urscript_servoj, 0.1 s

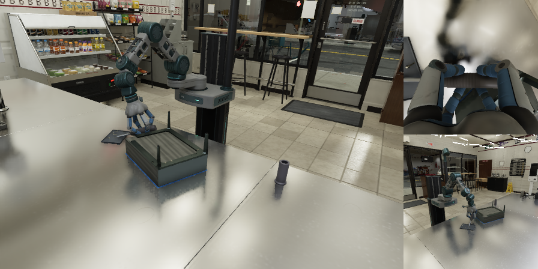R joints 8 -6 41 102 -23 44 -61, 580 66 818, -16 28 -95, 29 93 22, 41, tips 0 -31 156, 30 0 155, 0 29 155, -30 0 155. Torso joints 584. Base. Camera 1423 970 1358, -76 -50 -41, -57 82 5
servoj([0.1425, -0.1126, 0.7143, 1.7868, -0.3934, 0.7716, -1.0690])
rq_move(190)
set_thumb([0.000, -0.031, 0.156])
set_index([0.030, 0.000, 0.155])
set_middle([0.000, 0.029, 0.155])
set_ring([-0.030, 0.000, 0.155])
set_torso([0.584])
set_base([0.000, 0.000, 0.0000])

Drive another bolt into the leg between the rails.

servoj([0.1507, -0.1072, 0.7242, 1.7698, -0.3975, 0.7826, -1.0769])
rq_move(213)
set_thumb([0.001, -0.011, 0.147])
set_index([-0.002, -0.001, 0.137])
set_middle([0.006, -0.003, 0.137])
set_ring([0.000, -0.001, 0.139])
set_base([0.000, 0.000, -0.0003])
